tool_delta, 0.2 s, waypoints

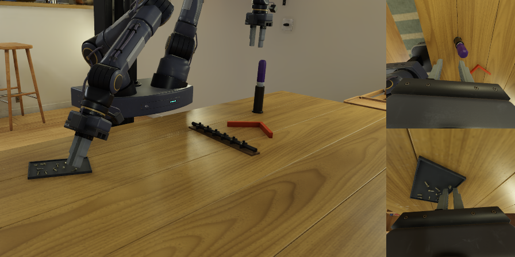R -276 369 853, -27 87 -42, 84 0 -54, 11. L 266 114 1565, -1 100 0, 59 1 -81, 38. Base. Camera 397, 1 30 95, 100 -5 0

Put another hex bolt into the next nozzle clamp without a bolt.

R501500505500500500500 L500500500 B500500500
